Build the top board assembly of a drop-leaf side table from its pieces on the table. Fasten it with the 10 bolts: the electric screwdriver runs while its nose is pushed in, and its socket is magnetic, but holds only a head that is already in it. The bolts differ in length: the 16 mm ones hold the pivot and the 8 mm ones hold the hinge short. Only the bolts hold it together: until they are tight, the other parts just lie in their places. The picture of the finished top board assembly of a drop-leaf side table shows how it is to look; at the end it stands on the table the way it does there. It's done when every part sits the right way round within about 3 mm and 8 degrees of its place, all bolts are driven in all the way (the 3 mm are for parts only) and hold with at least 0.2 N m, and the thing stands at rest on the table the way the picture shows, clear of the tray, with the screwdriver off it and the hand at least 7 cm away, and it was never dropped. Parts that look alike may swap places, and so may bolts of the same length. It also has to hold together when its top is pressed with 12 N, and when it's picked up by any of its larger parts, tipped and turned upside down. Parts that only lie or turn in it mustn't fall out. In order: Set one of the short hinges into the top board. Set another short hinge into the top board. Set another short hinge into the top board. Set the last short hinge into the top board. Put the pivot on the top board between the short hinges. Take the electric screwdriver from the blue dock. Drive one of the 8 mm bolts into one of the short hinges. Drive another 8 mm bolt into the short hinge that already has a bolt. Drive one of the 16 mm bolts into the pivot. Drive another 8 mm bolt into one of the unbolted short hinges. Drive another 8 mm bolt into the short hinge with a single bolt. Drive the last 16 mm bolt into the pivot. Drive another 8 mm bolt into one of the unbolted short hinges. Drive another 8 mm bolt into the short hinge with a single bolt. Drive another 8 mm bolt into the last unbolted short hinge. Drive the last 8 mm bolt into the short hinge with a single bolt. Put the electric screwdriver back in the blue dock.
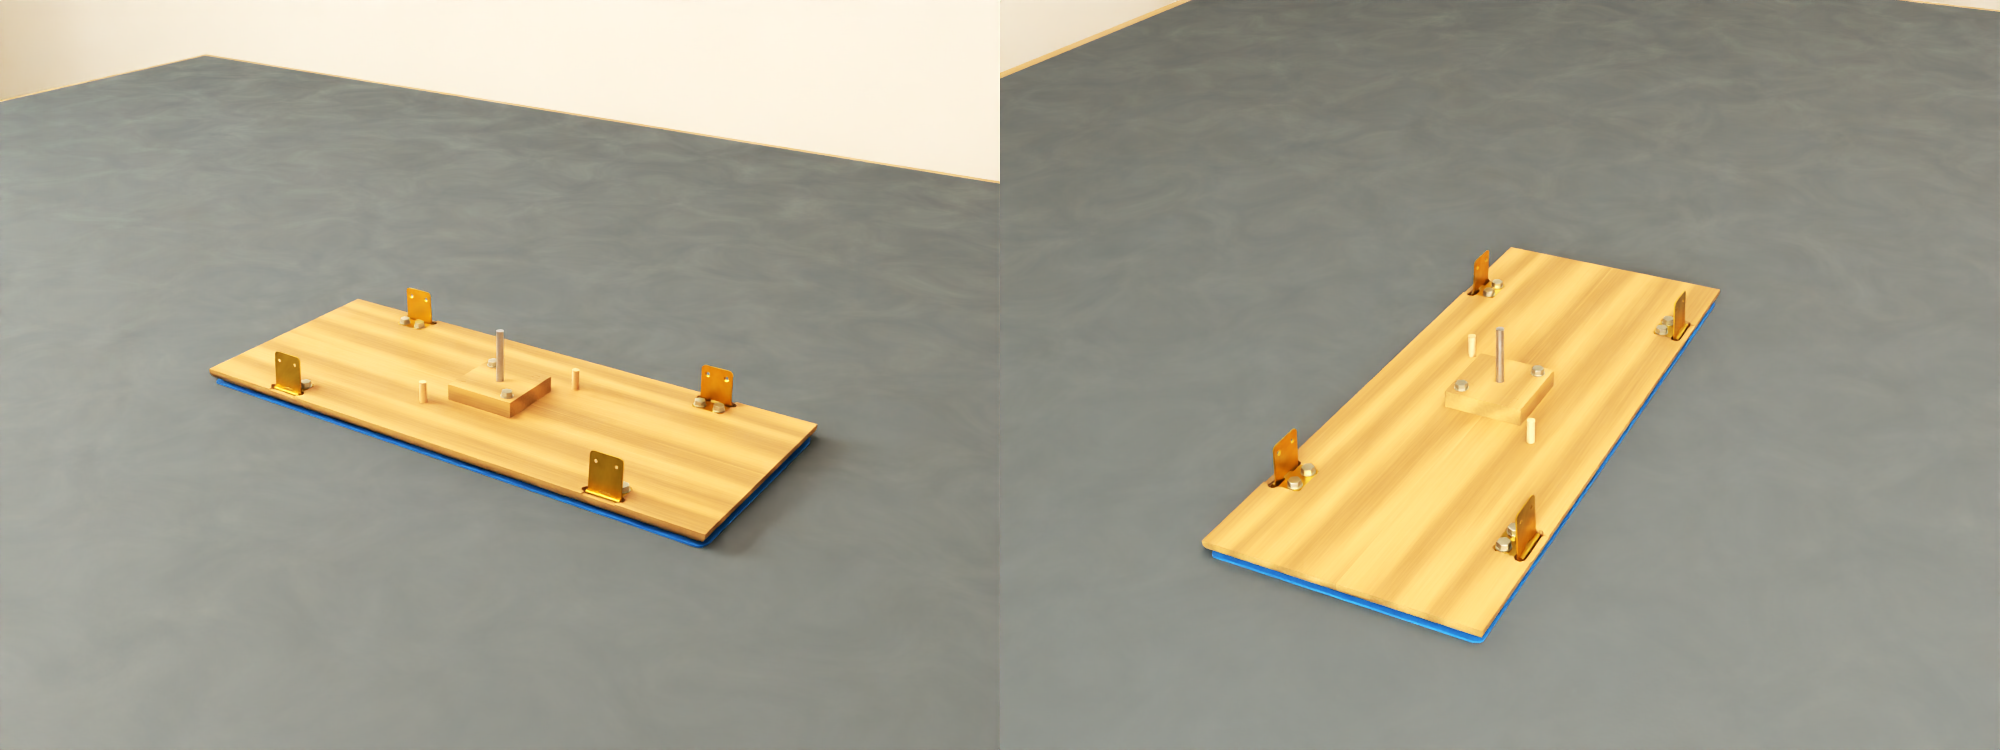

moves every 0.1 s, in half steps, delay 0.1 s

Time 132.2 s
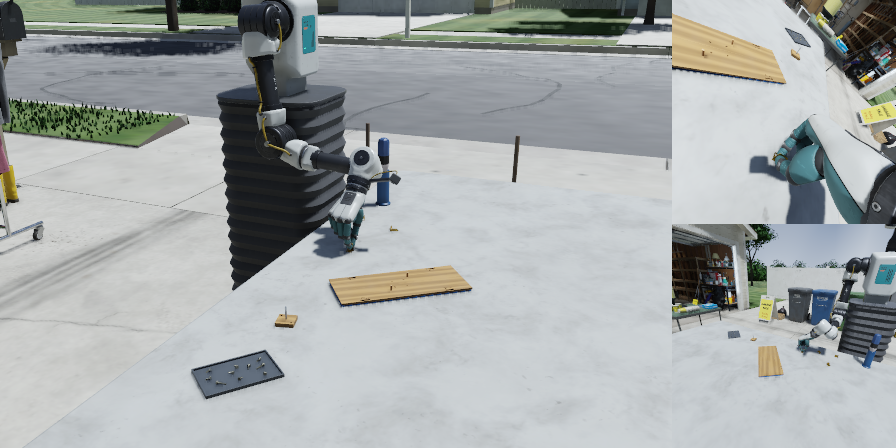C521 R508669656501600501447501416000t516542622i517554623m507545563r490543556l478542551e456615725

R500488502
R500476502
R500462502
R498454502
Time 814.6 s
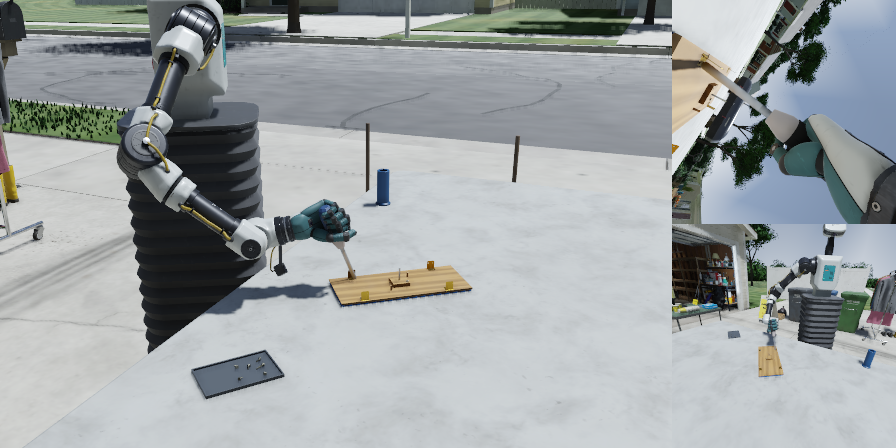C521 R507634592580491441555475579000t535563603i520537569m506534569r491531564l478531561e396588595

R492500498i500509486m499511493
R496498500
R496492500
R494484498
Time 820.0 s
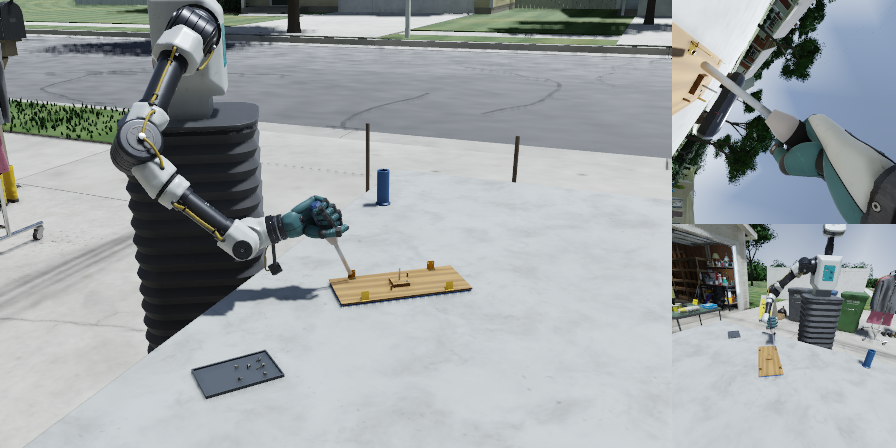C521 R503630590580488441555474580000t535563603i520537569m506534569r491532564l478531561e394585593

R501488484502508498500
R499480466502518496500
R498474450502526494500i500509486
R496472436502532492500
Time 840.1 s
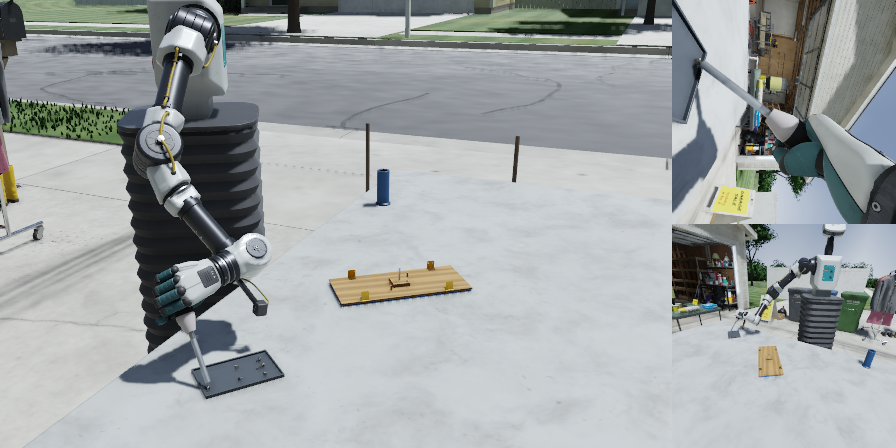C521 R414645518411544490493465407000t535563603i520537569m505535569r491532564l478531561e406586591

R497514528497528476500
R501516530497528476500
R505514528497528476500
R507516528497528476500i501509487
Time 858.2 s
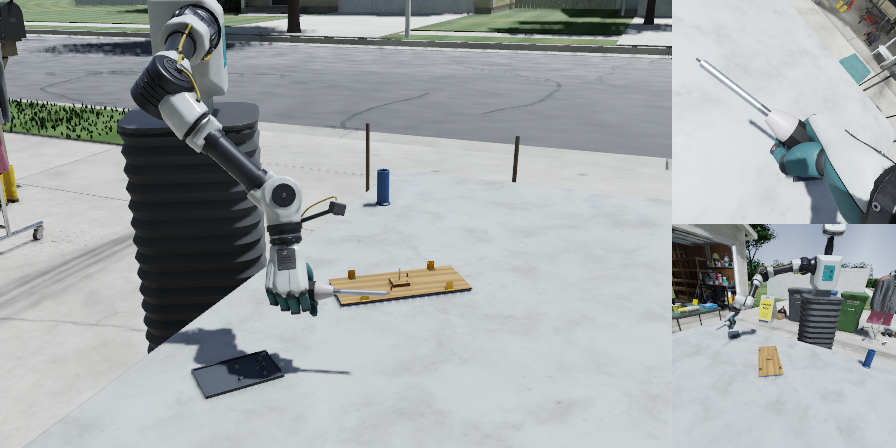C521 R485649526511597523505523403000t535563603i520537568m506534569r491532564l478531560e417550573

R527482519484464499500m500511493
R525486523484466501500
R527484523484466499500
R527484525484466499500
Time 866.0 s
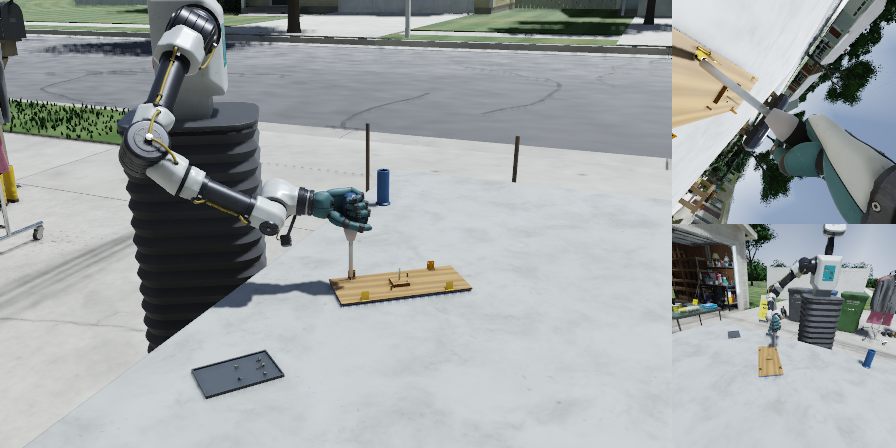C521 R518632596575510435564510576000t535563603i520537568m505535569r491532564l478531561e398586593

R502498510
R500498504m500510492
R496498498
R494498494
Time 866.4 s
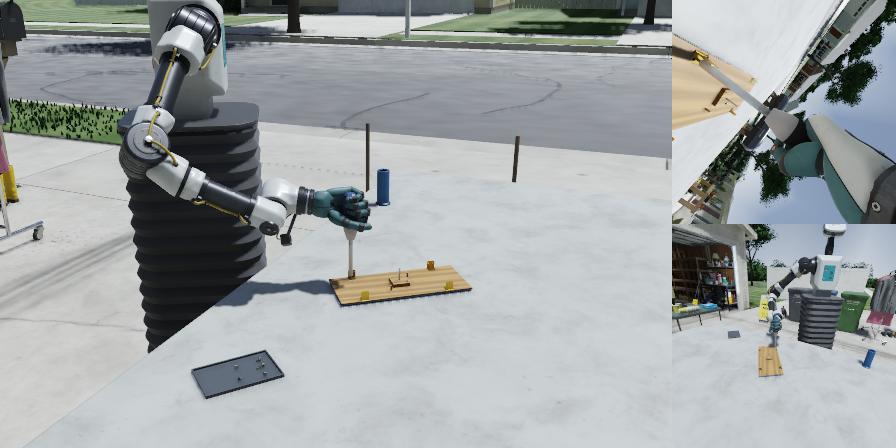C521 R518632597575510435564510576000t535563603i520537568m505535569r491532564l478531560e398586593

hold
R502494502
R508496504
R512496504
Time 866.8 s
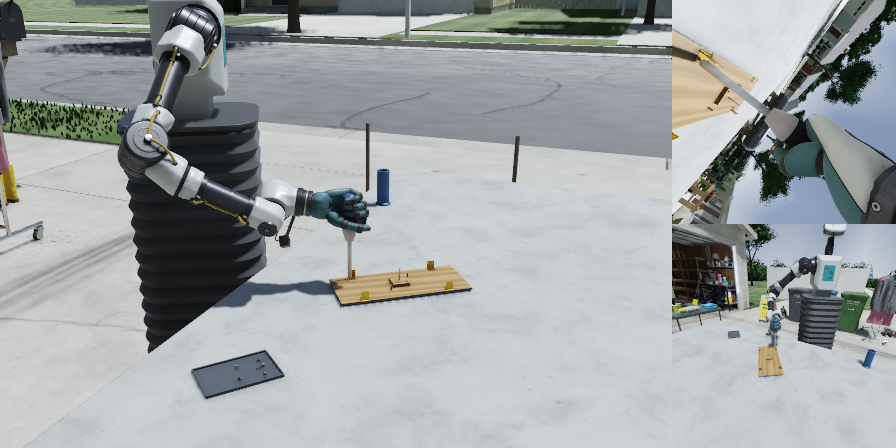C521 R517632597575510435564509576000t535563603i520537568m506535569r491532564l478531560e398586593

R508498504
R502498504
R496498504m500511493
R494496506
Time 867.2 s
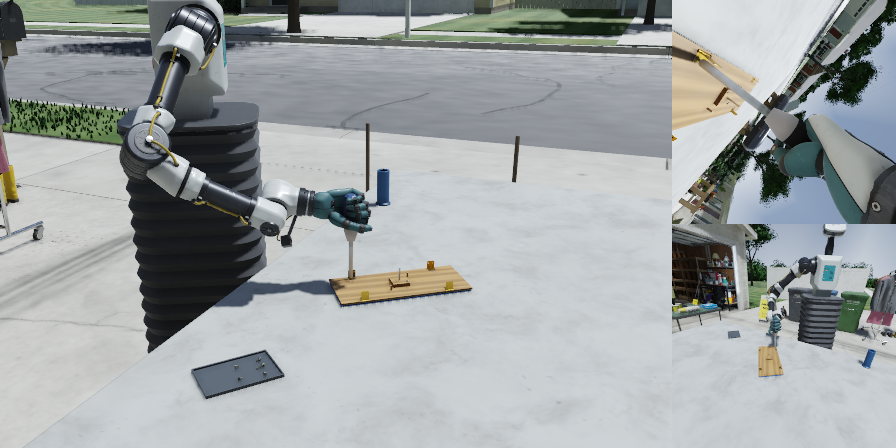C521 R518632597575510435564510576000t535563603i520537568m506534569r491532564l478531560e398587593

R496498506
hold
R502498500
R504500498
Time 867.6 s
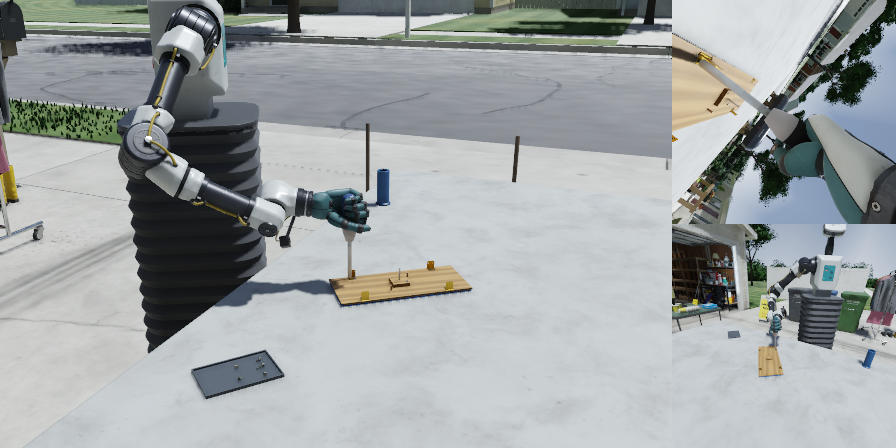C521 R517632597575510435564510576000t535563603i520537568m506535569r491532564l478531560e398587593

hold
hold
Rm499510492
hold
hold
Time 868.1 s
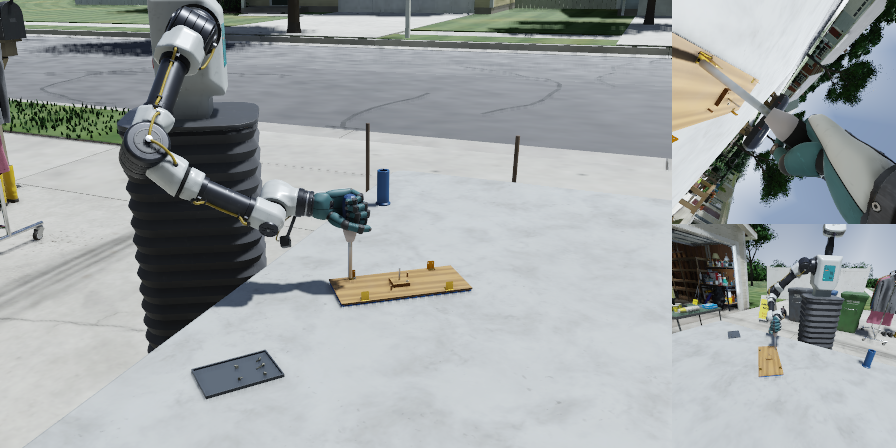C521 R517633597575510435564510576000t535563603i520537568m505535569r491532564l478531560e398586593

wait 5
R500502502i501509488
R500504502l500508487
hold
R502502502
hold
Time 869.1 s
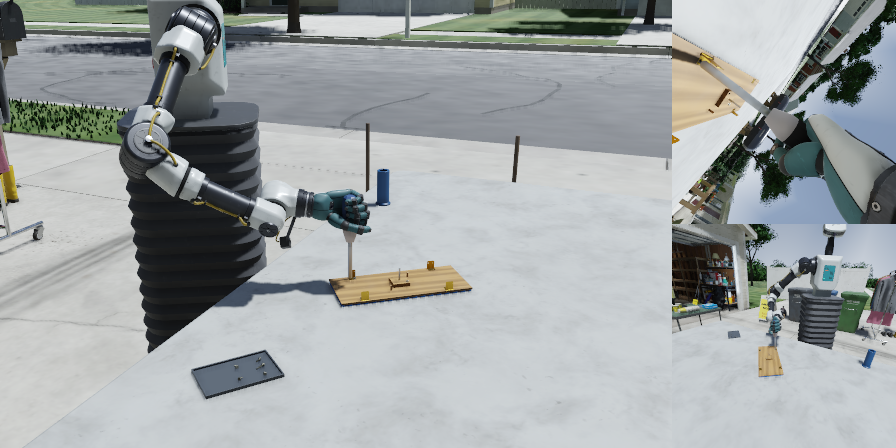C521 R517633597575510435564510576000t535563603i520537568m505535569r491532564l477531560e398587593

Rm500511493r499512491
hold
R498500504l501508487
R498502502
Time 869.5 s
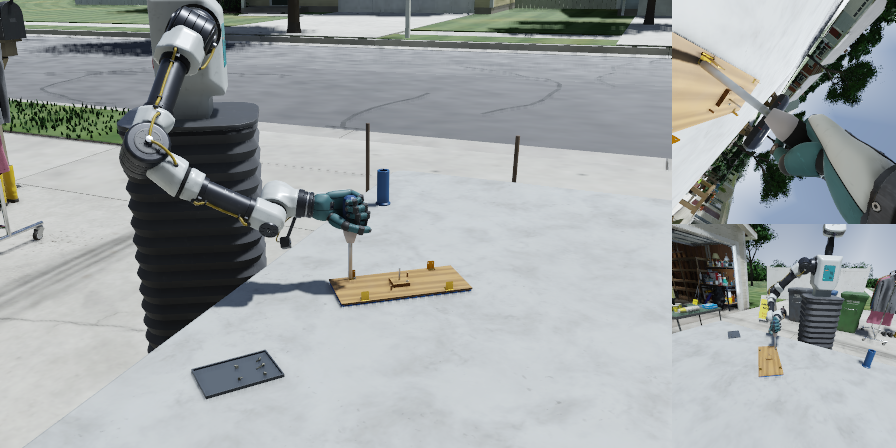C521 R517633597575510435564510576000t535563603i520537568m506535569r491532564l477531560e398587593

hold
R500500500
hold
R502502502
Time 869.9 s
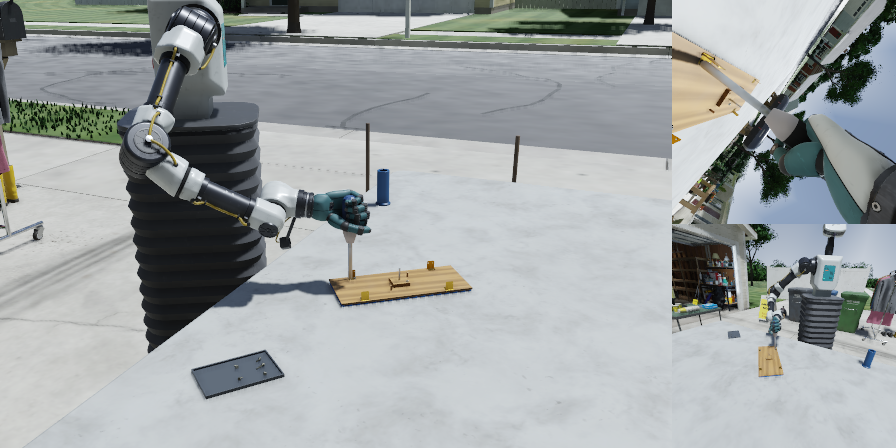C521 R517633597575510435564509576000t535563603i520537569m506535569r491532564l478531560e398586593

R502502504
Rl502508487
hold
hold
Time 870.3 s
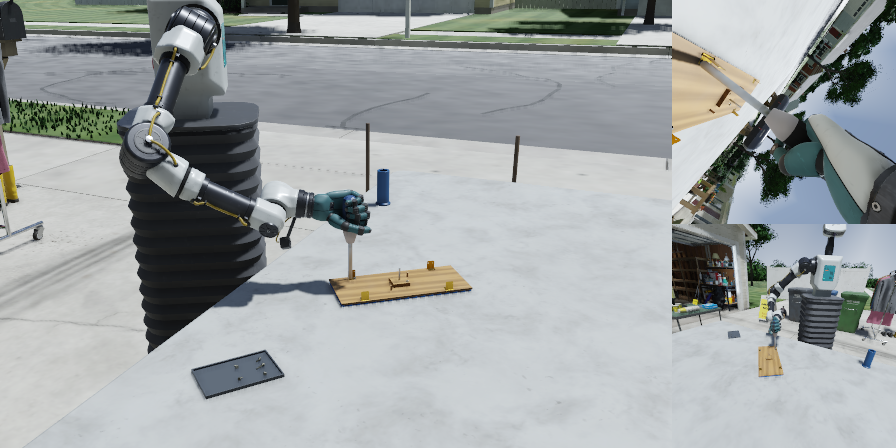C521 R517633597575510435564510576000t535563603i520537569m506535569r491532564l478531560e398587593

Rm499510492
hold
hold
hold
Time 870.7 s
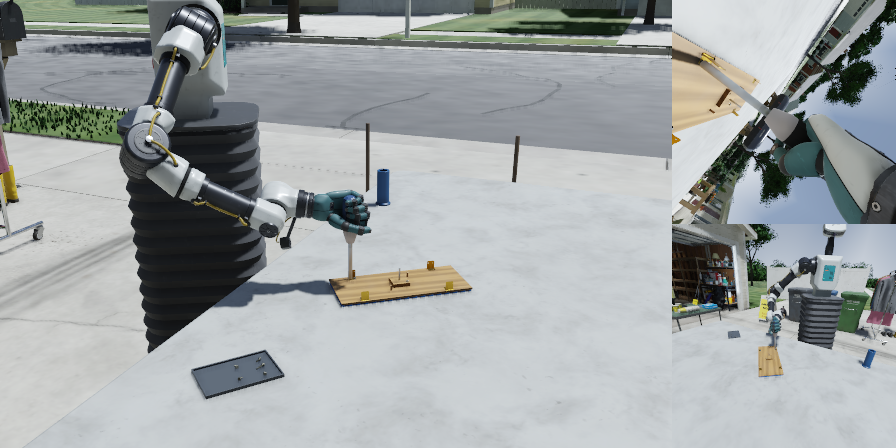C521 R517633597575510435564510576000t535563603i520537568m505535569r491532564l478531560e398587593

Rr498512490
R500502502
R500504502
hold
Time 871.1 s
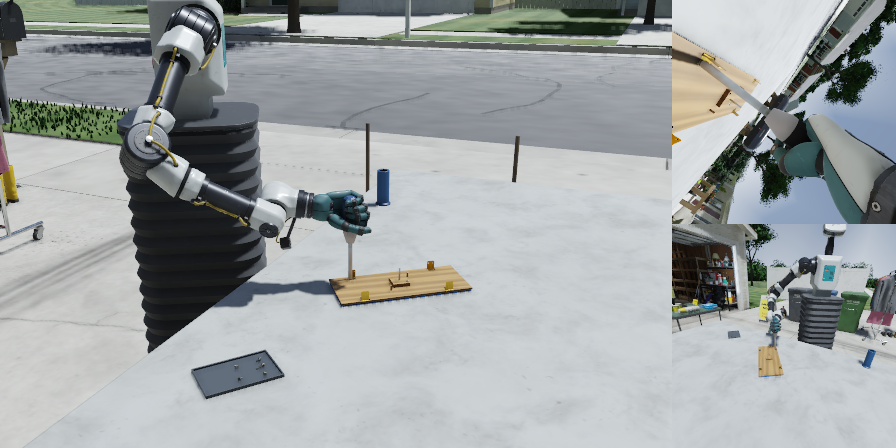C521 R517633597575510435564509576000t535563603i520537568m505535569r491532564l478531560e398587593

hold
Ri500509487
hold
R500504504
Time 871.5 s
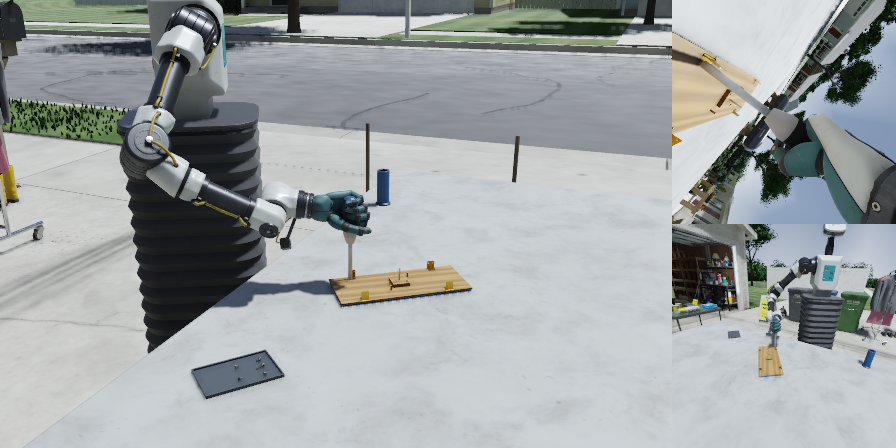C521 R517634597575511435564509576000t535563603i520537568m505535569r491532564l478531560e398587593

hold
R500502502
Ri501509487l501508486
hold
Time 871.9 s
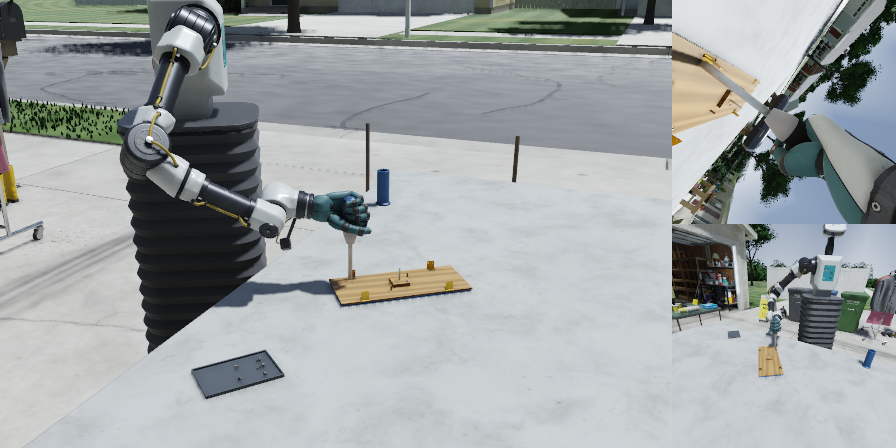C521 R517634597575510435564509576000t535563603i520537568m505535569r491532563l478531560e398587593

R500504502r499512491
hold
Rm500511493
Rr498512491l501508487
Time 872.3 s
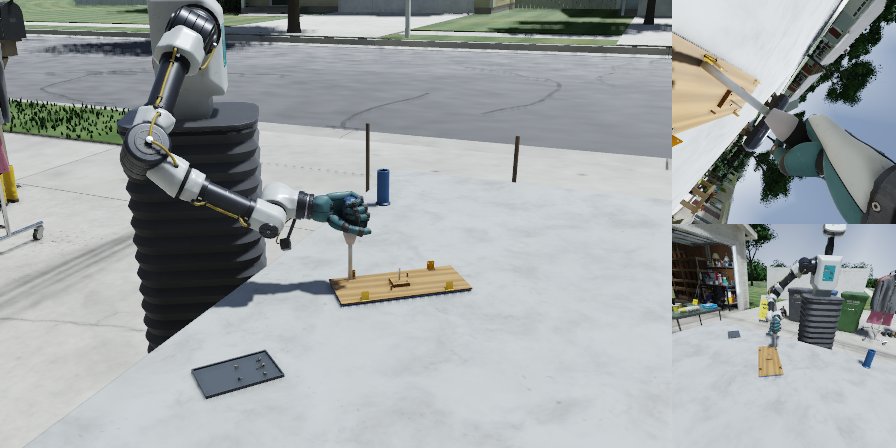C521 R517634597575511435564509576000t535563603i520537568m505534569r491532563l478531560e399587594

hold
hold
hold
R500504504
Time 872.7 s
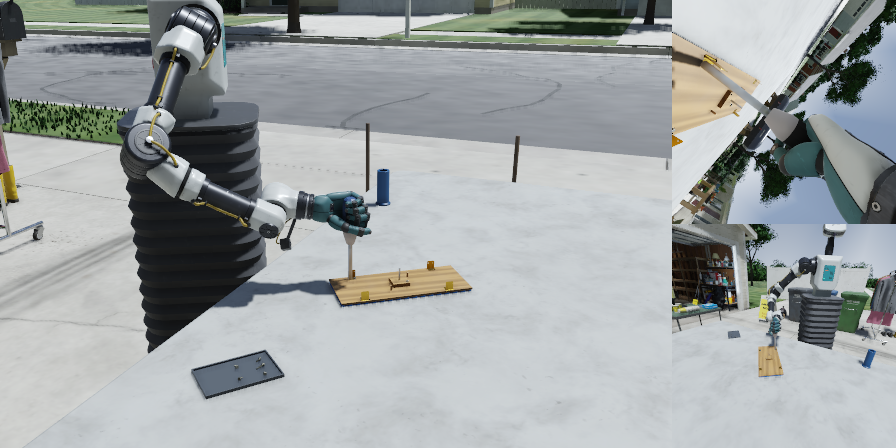C521 R517634597576511435564509576000t535563603i520537568m506535569r491532564l478532561e399587593

R500504502
hold
hold
hold
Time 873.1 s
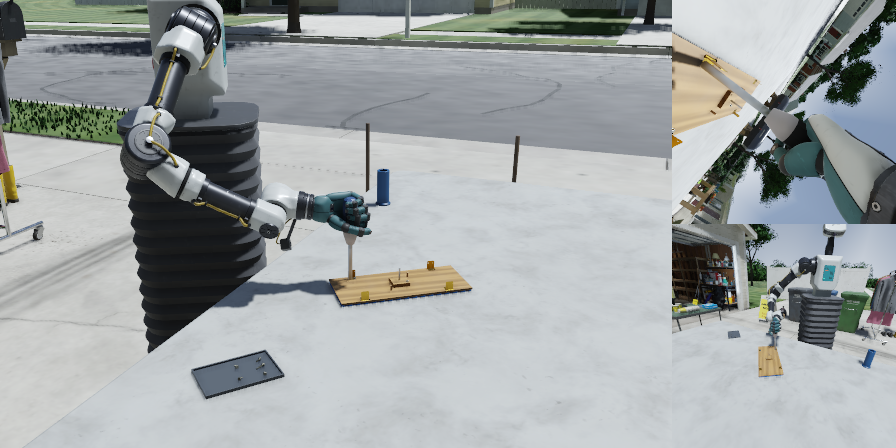C521 R517634597576510435564509576000t535563603i520537568m506535569r491532564l478532560e399587594

hold
hold
hold
hold
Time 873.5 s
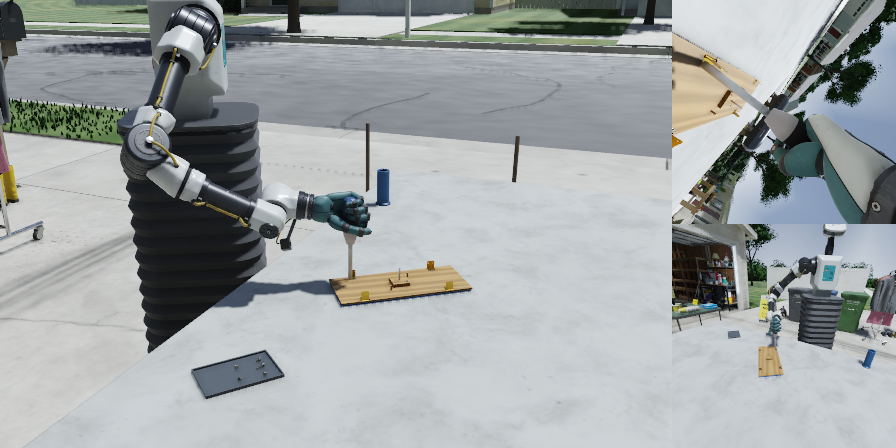C521 R517634597575511435564509576000t535563603i520537568m506535569r491532564l478532560e399587594

Rm500510492
R500502504
R502500506498492500500
R502496506500484498500m499510492
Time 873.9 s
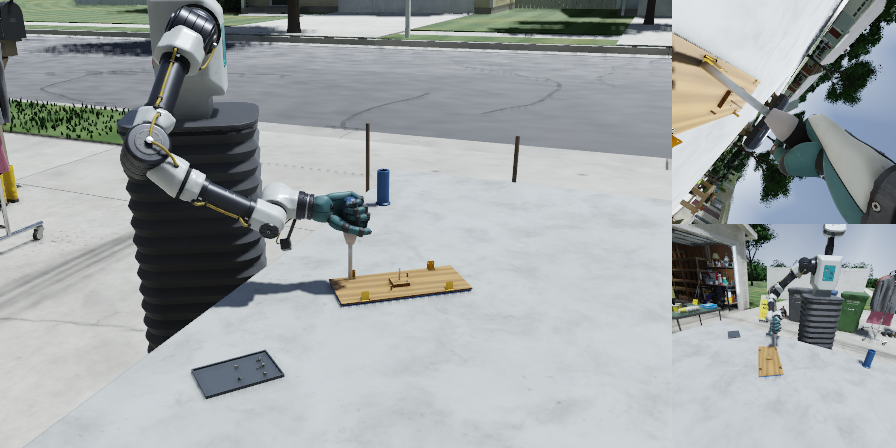C521 R518634597577510437562510577000t535563603i520537568m506535569r491532564l478532560e399586593

R486496498504486488500l501508486
R468496489509494476500
R457498482513498468500
R453500480513500464500
